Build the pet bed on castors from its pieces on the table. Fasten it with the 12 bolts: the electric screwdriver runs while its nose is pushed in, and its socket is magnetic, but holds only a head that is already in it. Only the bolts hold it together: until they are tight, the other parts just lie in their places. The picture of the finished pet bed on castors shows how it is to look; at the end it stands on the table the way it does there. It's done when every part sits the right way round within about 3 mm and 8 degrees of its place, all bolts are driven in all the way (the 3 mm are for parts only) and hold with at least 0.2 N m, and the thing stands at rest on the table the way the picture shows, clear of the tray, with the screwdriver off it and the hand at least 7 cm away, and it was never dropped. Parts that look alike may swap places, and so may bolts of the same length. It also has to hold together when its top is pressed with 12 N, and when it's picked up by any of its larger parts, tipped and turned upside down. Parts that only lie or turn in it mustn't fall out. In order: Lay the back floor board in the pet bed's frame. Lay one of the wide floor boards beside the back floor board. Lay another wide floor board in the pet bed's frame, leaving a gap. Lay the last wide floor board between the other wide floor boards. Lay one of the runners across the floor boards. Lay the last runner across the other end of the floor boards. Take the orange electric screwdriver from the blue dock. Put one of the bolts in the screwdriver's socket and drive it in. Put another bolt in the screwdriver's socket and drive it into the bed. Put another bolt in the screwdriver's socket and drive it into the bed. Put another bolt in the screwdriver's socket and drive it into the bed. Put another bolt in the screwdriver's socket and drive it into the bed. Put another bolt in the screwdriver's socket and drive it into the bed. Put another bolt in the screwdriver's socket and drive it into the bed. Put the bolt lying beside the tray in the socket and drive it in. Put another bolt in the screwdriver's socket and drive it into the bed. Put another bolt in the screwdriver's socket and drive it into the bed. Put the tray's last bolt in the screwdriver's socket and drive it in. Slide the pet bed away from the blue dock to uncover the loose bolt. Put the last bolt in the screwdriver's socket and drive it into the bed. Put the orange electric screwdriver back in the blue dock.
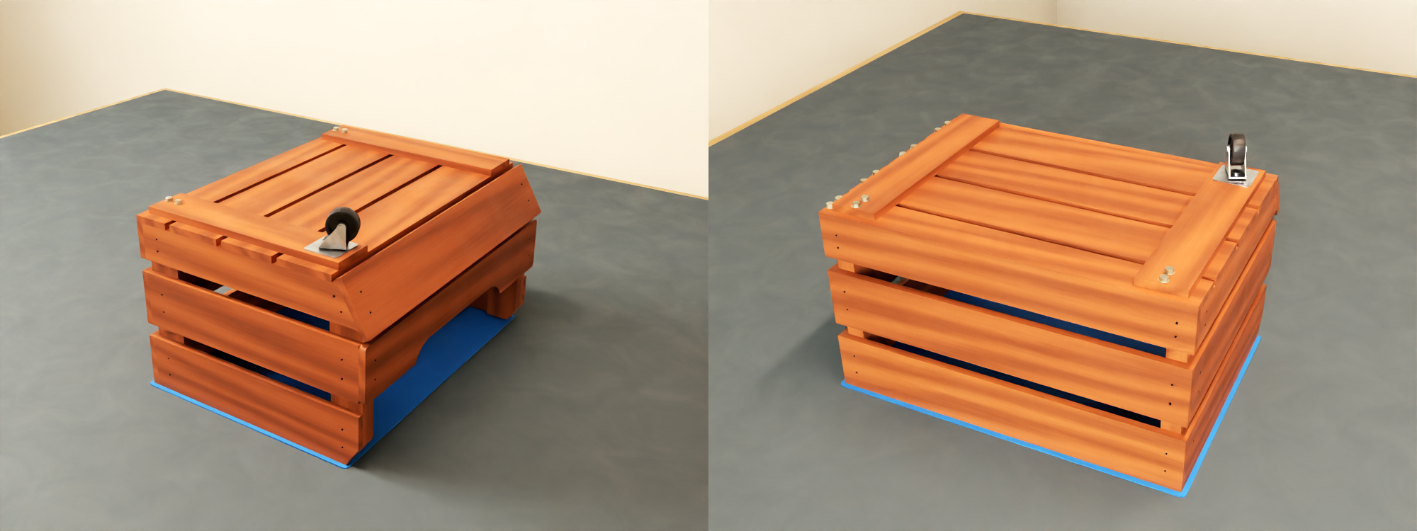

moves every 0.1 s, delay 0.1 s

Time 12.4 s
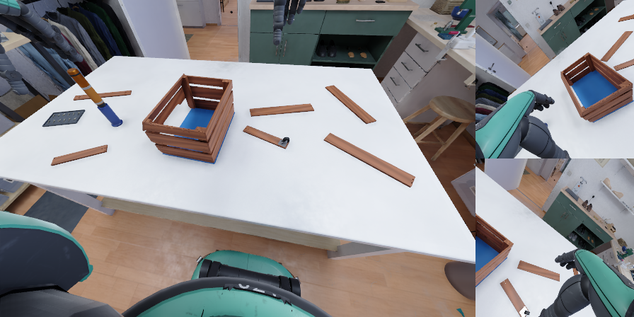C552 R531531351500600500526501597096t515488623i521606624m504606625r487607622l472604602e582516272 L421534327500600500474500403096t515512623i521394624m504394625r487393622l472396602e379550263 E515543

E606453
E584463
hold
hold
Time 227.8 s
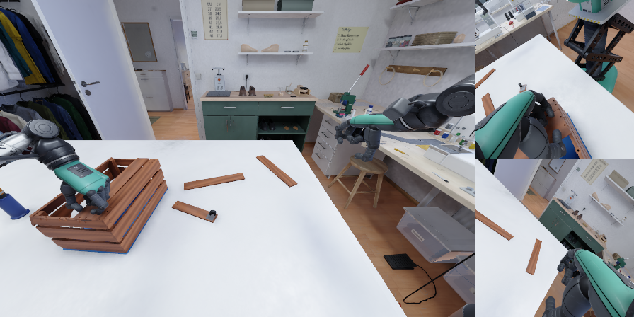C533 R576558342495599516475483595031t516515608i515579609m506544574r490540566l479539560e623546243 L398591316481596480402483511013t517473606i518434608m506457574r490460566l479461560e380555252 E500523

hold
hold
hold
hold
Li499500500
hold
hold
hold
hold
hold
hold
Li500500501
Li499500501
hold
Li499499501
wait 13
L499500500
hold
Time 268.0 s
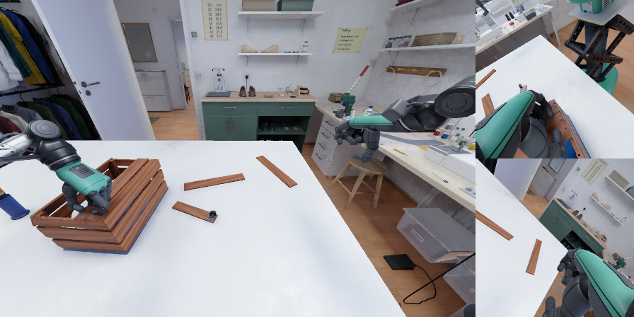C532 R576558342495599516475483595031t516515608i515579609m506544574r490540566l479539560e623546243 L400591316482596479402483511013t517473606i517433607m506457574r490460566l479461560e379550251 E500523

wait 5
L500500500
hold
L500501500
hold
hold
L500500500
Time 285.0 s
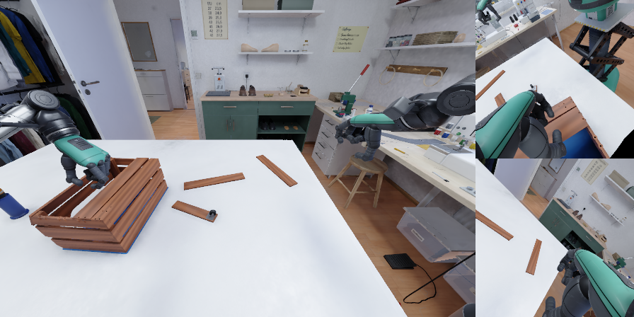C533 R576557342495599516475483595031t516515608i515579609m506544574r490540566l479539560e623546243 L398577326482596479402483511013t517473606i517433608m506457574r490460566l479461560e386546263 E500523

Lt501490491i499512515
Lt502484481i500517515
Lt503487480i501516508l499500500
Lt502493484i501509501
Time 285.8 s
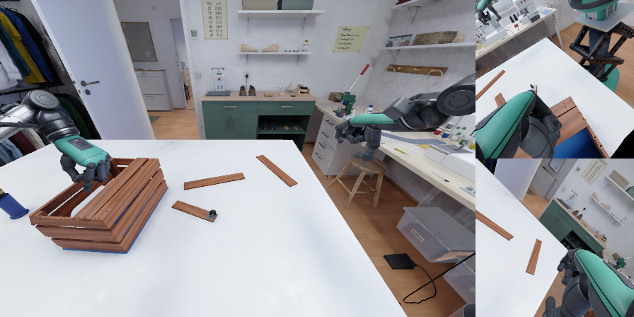C533 R576557342495599516475483595031t516515608i515579609m506544574r490540566l479539560e623546243 L398577326482596479402483511000t521456581i517453624m506457574r490460566l478461560e386546263 E500523

hold
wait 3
L501500504501497501500
L501499509502494502500
L502498518504488504500
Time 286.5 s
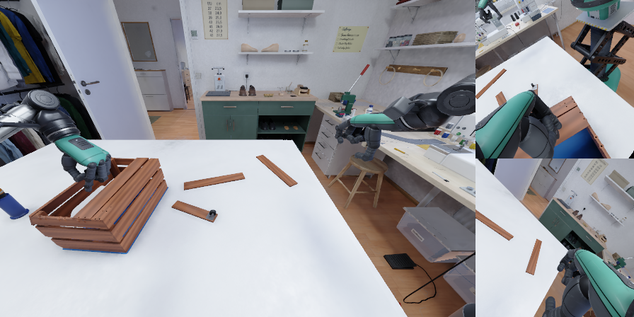C533 R576557342495599516475483595031t516515608i515579609m506544574r490540566l479539560e623546243 L398577328481596480402482506000t521456581i517453624m506457574r490460566l478461560e386546263 E500523

L502497527507482506500e504493505
L503496533509478507500
L503495535509476508500
L502496535509475507500
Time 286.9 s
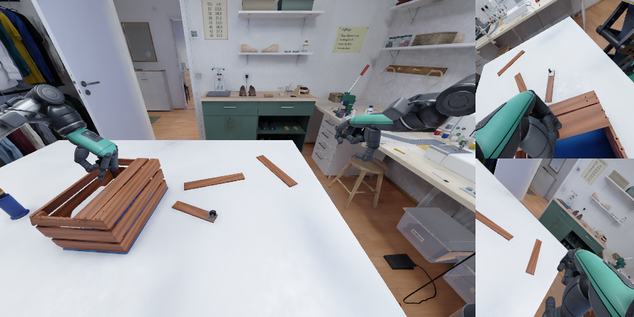C533 R576558342495599516475483595031t516515608i515579609m506544574r490540566l479539560e623546243 L399576341477596483407474476000t521456581i517453624m506457574r490460566l478461560e389544267 E500523

L501497535510474505500
L499498533510474503500
L497498531509474501500
L496498530509473499500
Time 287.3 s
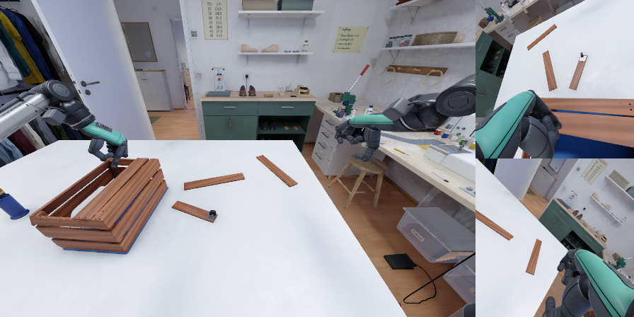C533 R576558342495599516475483595031t516515608i515579609m506544574r490540566l479539560e623546243 L399575355479597487424475441000t521456581i517453624m506457574r490460566l478461560e391543269 E500523

L495499529509473499500
L494501527509473498500
L493504526508473497500e500501500
L491507524507473496500
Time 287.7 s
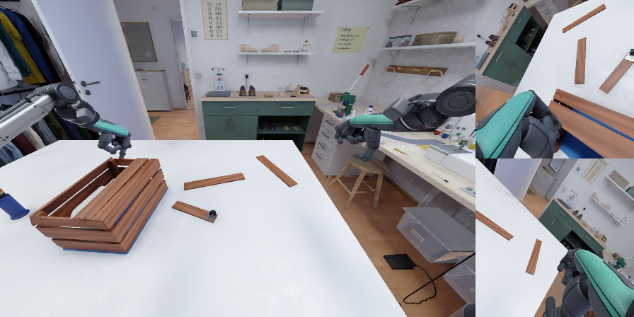C533 R576558342495599516475483595031t516515608i515579609m506544574r490540566l479539560e623546243 L397575366486599491452485414000t521456581i517453624m506457574r490460566l478461560e392543270 E500523

L489509522507473495500
L489510520507474494500
L489510519507475494500
L490508515505480495500
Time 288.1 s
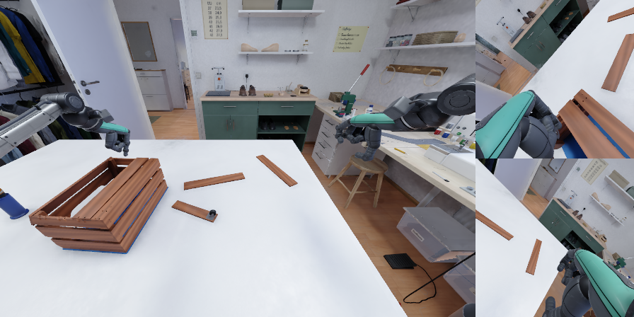C533 R576557342495599516475483595031t516515608i515579609m506544574r490540566l479539560e623546243 L393579375497600496486496401000t521456581i517453624m506457574r490460566l478461560e393545271 E500523

L493506511504486497500
L497504506502492499500
hold
hold
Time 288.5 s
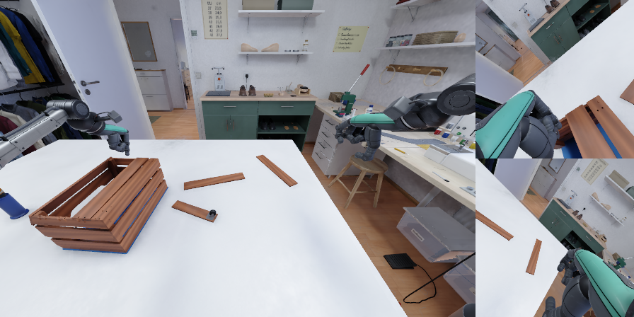C533 R576557342495599516475483595031t516515608i515579609m506544574r490540566l479539560e623546243 L391580378501600499500499400000t521456581i517453624m506457574r490460566l478461560e394546272 E500523

hold
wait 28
L500501500
L499503500
L499507499
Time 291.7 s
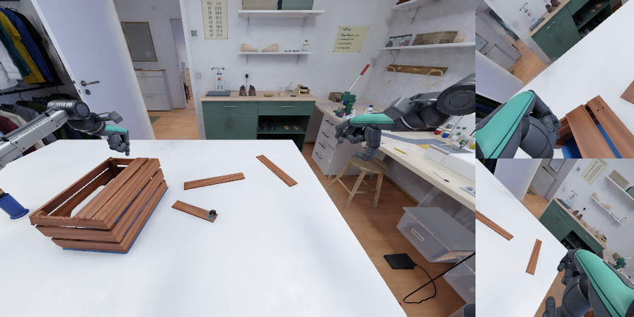C533 R576557342495599516475483595031t516515608i515579609m506544574r490540566l479539560e623546243 L391581378500600499500499400000t521456581i517453624m506457574r490460566l478461560e394546272 E500523

L500510499
L500512499
L500511499501500500500
L499509499
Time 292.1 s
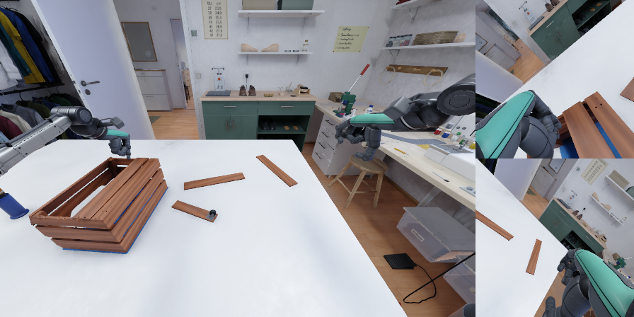C533 R576557342495599516475483595031t516515608i515579609m506544574r490540566l479539560e623546243 L391586378500600500500500400000t521456581i517453624m506457574r490460566l478461560e393548271 E500523

L499506499
L500504499
L500503500
hold
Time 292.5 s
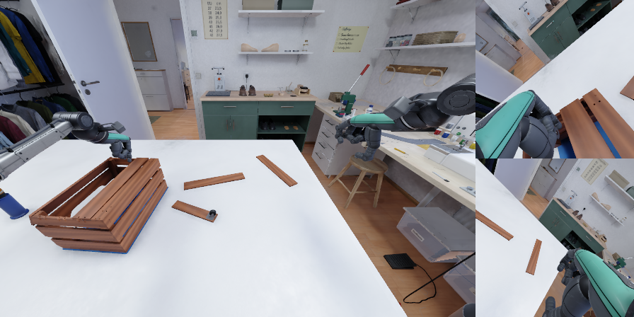C533 R576557342495599516475483595031t516515608i515579609m506544574r490540566l479539560e623546243 L391588378500600500500500400000t521456581i517453624m506457574r490460566l478461560e393549270 E500523

hold
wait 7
L502500500
L503500500
L504500500
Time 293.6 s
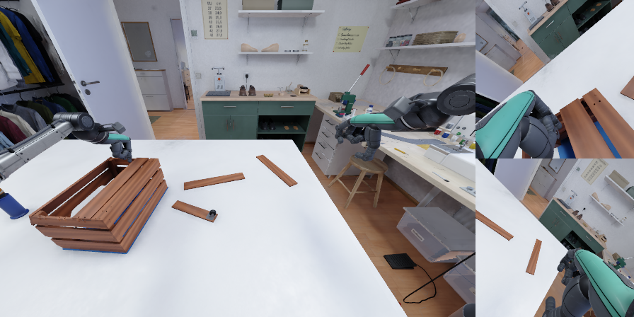C533 R576557342495599516475483595031t516515608i515579609m506544574r490540566l479539560e623546243 L391588378500600500500500400000t521456581i517453624m506457574r490460566l478461560e393549270 E500523

L504499499
L503499499
L502499500
L501500500
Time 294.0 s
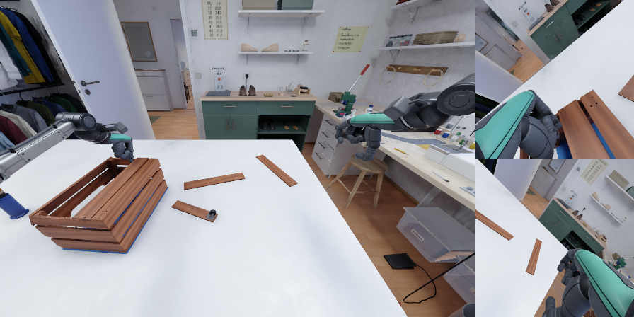C533 R576557342495599516475483595031t516515608i515579609m506544574r490540566l479539560e623546243 L393588378500600500500500400000t521456581i517453624m506457574r490460566l478461560e393550270 E500523

hold
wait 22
L499499500
L497499500
L497499500
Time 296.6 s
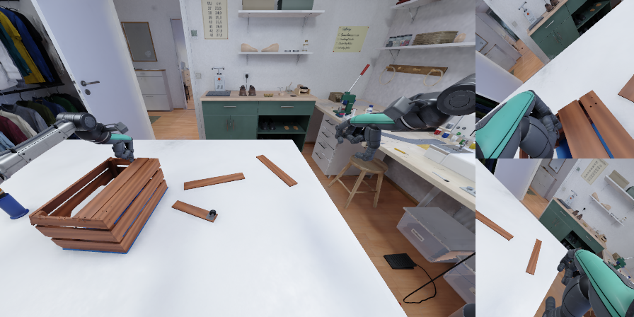C533 R576557342495599516475483595031t516515608i515579609m506544574r490540566l479539560e623546243 L393588378500600500500500400000t521456581i517453624m506457574r490460566l478461560e393549270 E500523

L497499500
L498497500
L497492500
L496486500
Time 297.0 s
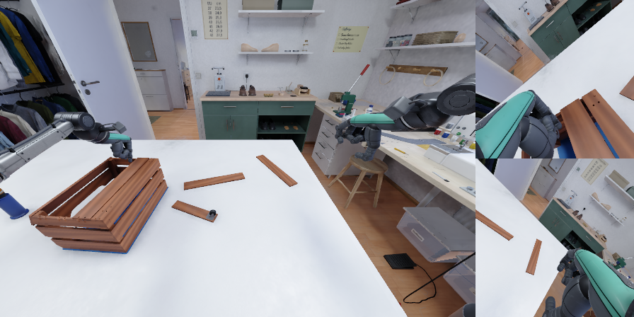C533 R576557342495599516475483595031t516515608i515579609m506544574r490540566l479539560e623546243 L391587378500600500500500400000t521456581i517453624m506457574r490460566l478461560e393549270 E500523

L491481499
L483479500
L479480500
L480483500
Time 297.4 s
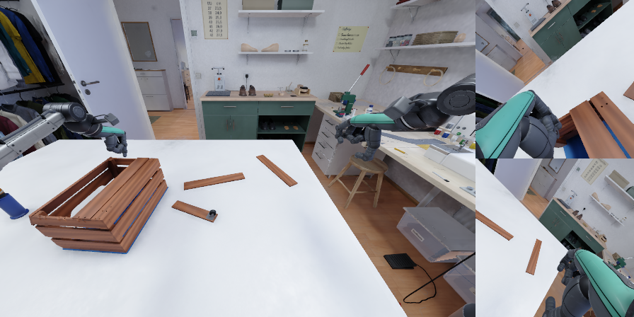C533 R576557342495599516475483595031t516515608i515579609m506544574r490540566l479539560e623546243 L386580378500600500500500400000t521456581i517453624m506457574r490460566l478461560e394545272 E500523

L485488499
L492494499
L498498500
hold
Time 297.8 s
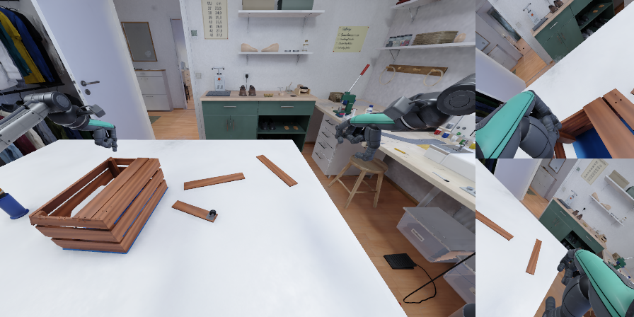C533 R576557342495599516475483595031t516515608i515579609m506544574r490540566l479539560e623546243 L381576378501600500500500400000t521456581i517453624m506457574r490460566l478461560e395543273 E500523

hold
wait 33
Lt500499506i499491503
Lt499506527i498473505
Lt496529542i497459504
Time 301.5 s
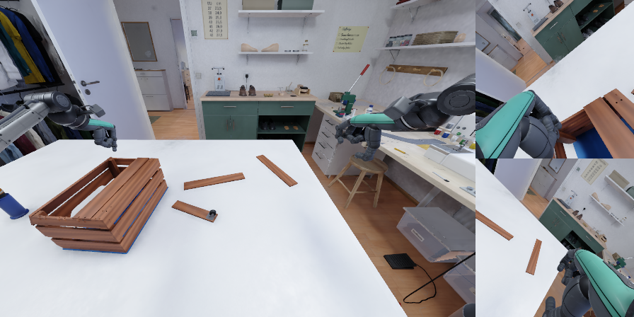C533 R576557342495599516475483595031t516515608i515579609m506544574r490540566l479539560e623546243 L381576378500600500500500400000t520456584i517450625m506457574r490460566l478461560e395543273 E500523

Lt496548536i499453498l501500500
Lt496550517i500465495
Lt498530501
Lt499514497
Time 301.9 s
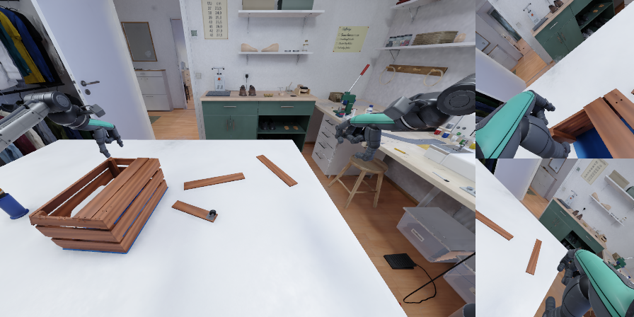C533 R576557342495599516475483595031t516515608i515579609m506544574r490540566l479539560e623546243 L381576378500600500500500400061t516504625i515401626m506457574r490460566l478461560e395543273 E500523

hold
Li500497499
hold
hold
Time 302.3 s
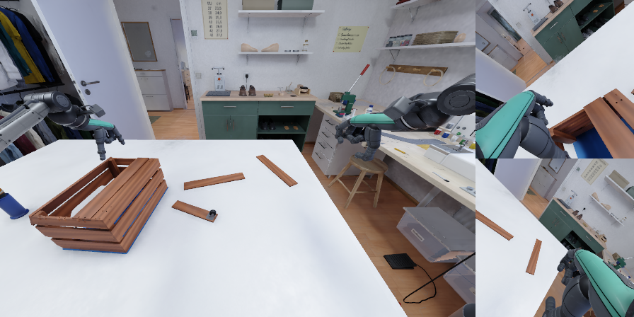C533 R576557342495599516475483595031t516515608i515579609m506544574r490540566l479539560e623546243 L381576378500600500500500400071t515512623i515396624m506457574r490460566l479461560e395543273 E500523

hold
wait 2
L501500498499500500500t500491501i500504501
L504501494496502501500t500486502i500509502
L509502488491505503500t500485499i500511501e501494501
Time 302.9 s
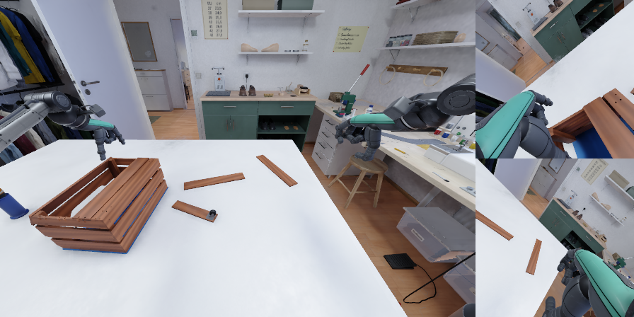C533 R576557342495599516475483595031t516515608i515579609m506544574r490540566l479539560e623546243 L382576377500600498499498400062t515505624i515399625m506457574r490460566l479461560e395543273 E500523

L517503480485509505500t500488494i500513497
L523504472480511507500t500488487i500511493
L527506468478513508500t501489484i500512485
L527507467477514508500t500494490i501511485
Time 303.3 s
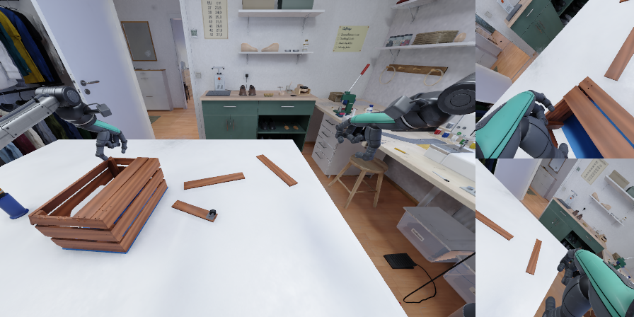C533 R576557342495599516475483595031t516515608i515579609m506544574r490540566l479539560e623546243 L390578366488596474486473405036t516488613i515416618m506457574r490460566l479461560e396541274 E500523

L527507466476514508500t500494493i500504492
L526507467476514508500i500503496
L525507469478515506500t500496498i500503498
L521506472482518504500t500497500i501505498m500500499r500499499l500500499
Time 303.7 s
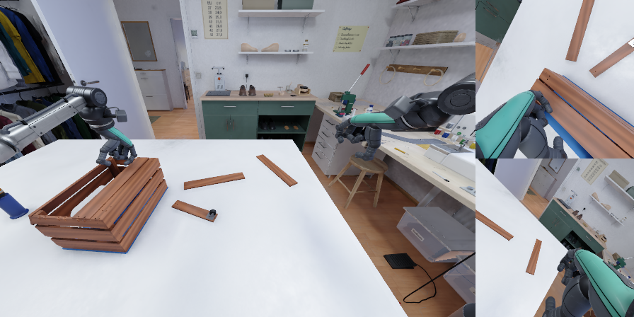C533 R576557342495599516475483595031t516515608i515579609m506544574r490540566l479539560e623546243 L400580351470581450472442423027t516482606i516423608m506457574r490460566l479461560e399541276 E500523

L516505477488521500500t501490498i502512496m500500497r500500497l500500498
L510504482493524496500t501487497i502513496l501500497e493502494
L507503485496526493500t502484495i503515494m500500497r500500497
L505502485497526491500t501491497i501508498m500500497r500500497l501499497
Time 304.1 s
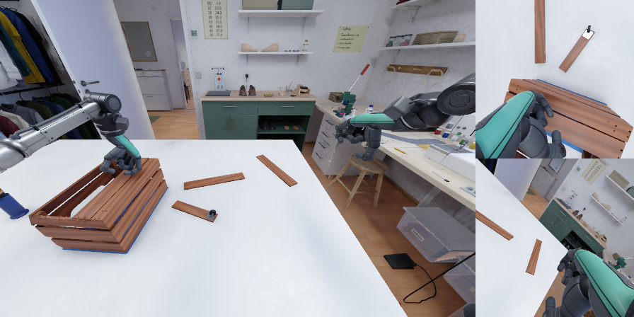C533 R576557342495599516475483595031t516515608i515579609m506544574r490540566l479539560e623546243 L404582344456576453448436444007t517469604i518437603m506457571r491460563l479461557e397543274 E500523

L502501482498525489500t500507503i498492505m500500502r500500502l500500502
L498499478498524486500t500510504i498490506m500500502r499499503l500500502
L494498472499522483500l500501502
L492497468499521482500t500502501i500499501m500500502r500500502l500500502
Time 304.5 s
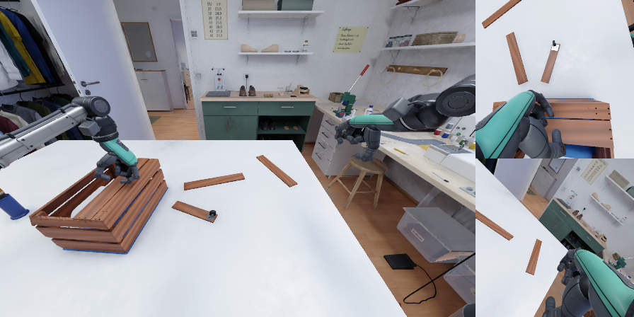C533 R576558342495599516475483595031t516515608i515579609m506544574r490540566l479539560e623546243 L404583335456584467421447469015t517474606i517431608m506457572r490459565l479461558e389545267 E500523

L490496466498521481500i500501500
L490496467498521481500l500500501
L490497468498520481500t500497499i500503499r500500499l500500499
L491498471498518483500t500494498i501506498m500500497r500500497l500500497
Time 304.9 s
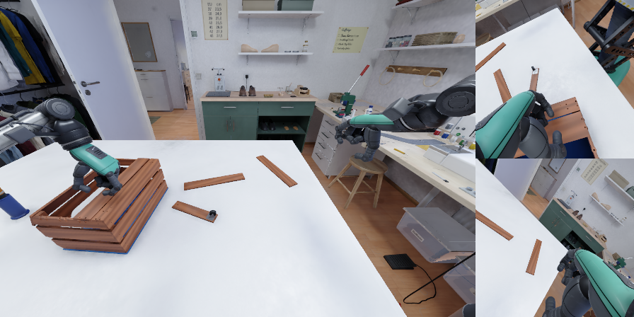C533 R576558342495599516475483595031t516515608i515579609m506544574r490540566l479539560e623546243 L401582322471593477405470497014t517474606i517432608m506457574r490460566l479461560e381547256 E500523

L493499478498513487500t500493498i501507497l501500497
L496499486499508491500t500501501i500499501m500500499r500500499l501500500e495497491
L498499494499504496500m500500502r500500502l500500502
hold
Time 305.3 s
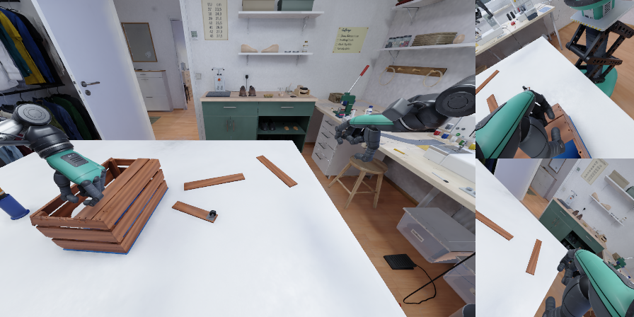C532 R576558342495599516475483595031t516515608i515579609m506544574r490540566l479539560e623546243 L399582316481596479402483511010t517471606i518435607m507457572r490460564l479461558e379547251 E500523

Lm500500502
hold
hold
hold
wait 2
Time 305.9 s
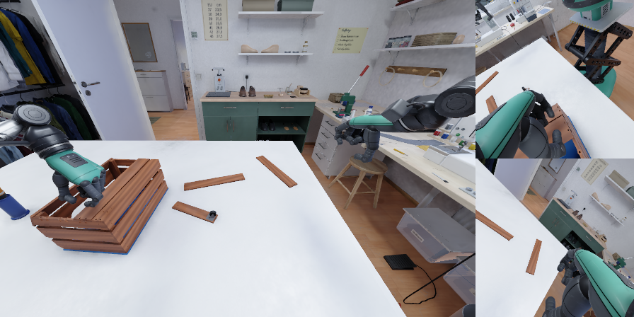C532 R576558342495599516475483595031t516515608i515579609m506544574r490540566l479539560e623546243 L399582316481596479402483511013t517473606i518433608m507457574r490460566l478461559e379547252 E500523

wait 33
L500502500
L501506500
L501510500
L501512500
L500513500
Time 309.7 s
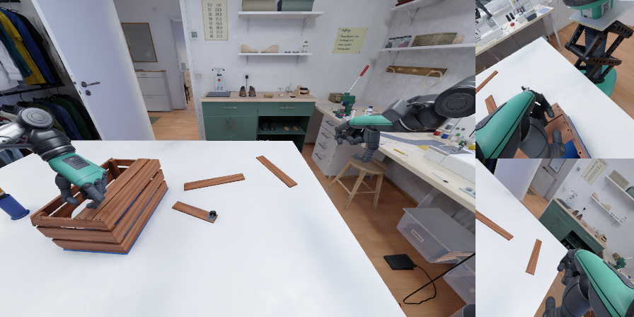C532 R576558342495599516475483595031t516515608i515579609m506544574r490540566l479539560e623546243 L399585316481596479402483511013t517473606i518433608m507457574r490460566l478461559e379548251 E500523

L500512500
L500509500
L501506500
L501504500
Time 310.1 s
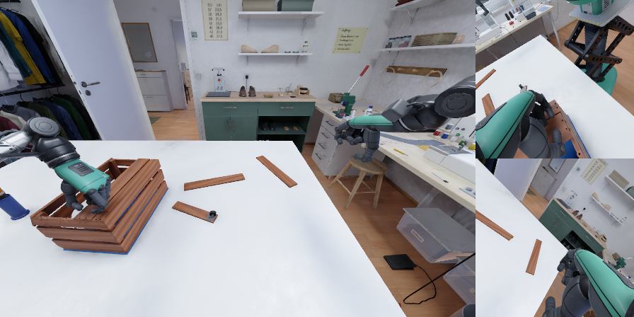C532 R576558342495599516475483595031t516515608i515579609m506544574r490540566l479539560e623546243 L400590316481596479402483511013t517473606i518433608m507457574r490460566l478461559e379549251 E500523

L500502500
hold
hold
hold
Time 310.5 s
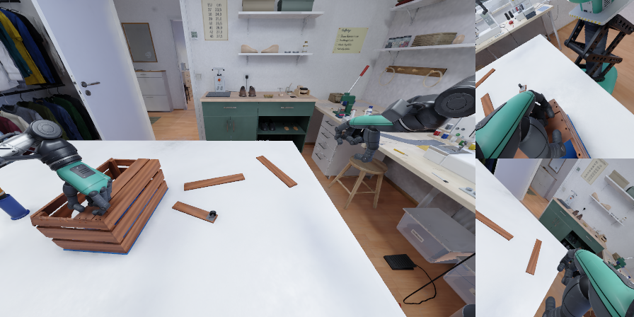C532 R576558342495599516475483595031t516515608i515579609m506544574r490540566l479539560e623546243 L400591316481596479402483511013t517473606i518433608m507457574r490460566l478461559e379549251 E500523

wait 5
L500500500
hold
L500501500
hold
hold
hold
L500501500
L499501500
L498500500
L497500500
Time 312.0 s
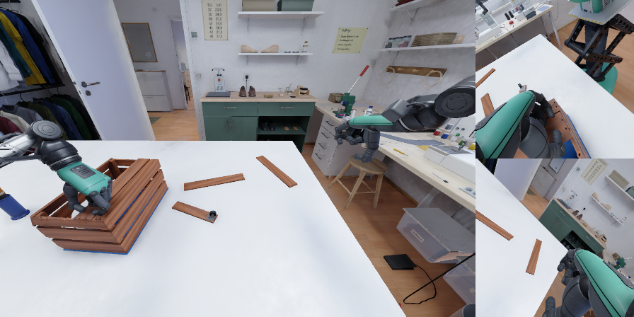C532 R576558342495599516475483595031t516515608i515579609m506544574r490540566l479539560e623546243 L399591316481596479402483511013t517473606i518434608m507457574r490460566l478461559e379549251 E500523

Li499500500
L498500500
hold
hold
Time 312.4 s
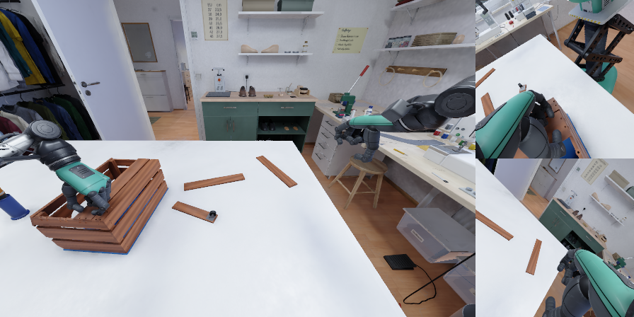C532 R576558342495599516475483595031t516515608i515579609m506544574r490540566l479539560e623546243 L399591316481596479402483511013t517473606i517433608m507457574r490460566l479461559e379549251 E500523

hold
hold
Le503518501
hold
L499502499
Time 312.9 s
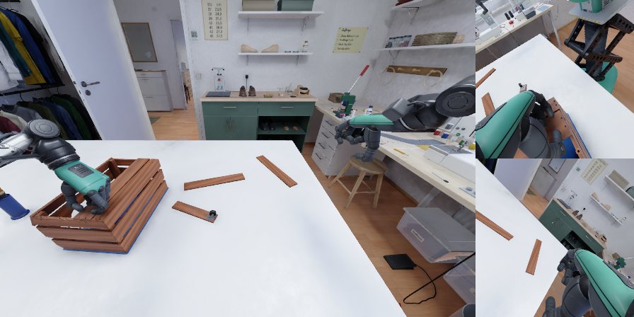C533 R576558342495599516475483595031t516515608i515579609m506544574r490540566l479539560e623546243 L399590316481596479402483511012t517473606i517434607m507457574r490460566l479461559e379553251 E500523

L499500500500500500500i500499501
hold
hold
hold
